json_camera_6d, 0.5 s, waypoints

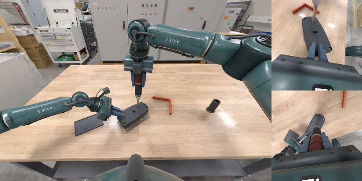R 12 -31 452, 0 77 64, 99 11 -13, 34. L -74 120 521, 77 41 50, 17 62 -76, 12. Base. Head 0 39. Camera 1272, 0 -78 -63
{"right": {"position": [0.012, -0.031, 0.452], "rotation": [0.170, -0.629, 0.758, 0.985, 0.106, -0.133], "gripper": 0.034}, "left": {"position": [-0.074, 0.120, 0.521], "rotation": [0.621, -0.669, -0.409, 0.168, 0.623, -0.764], "gripper": 0.012}, "base": [0.000, 0.000, 0.000], "head": [0.000, 0.679]}

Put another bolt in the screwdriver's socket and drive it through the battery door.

{"right": {"position": [0.012, -0.026, 0.456], "rotation": [0.170, -0.627, 0.760, 0.985, 0.107, -0.132], "gripper": 0.000}, "left": {"position": [-0.075, 0.125, 0.524], "rotation": [0.628, -0.667, -0.402, 0.166, 0.619, -0.767], "gripper": 0.012}, "base": [0.000, 0.000, 0.000], "head": [-0.001, 0.679]}
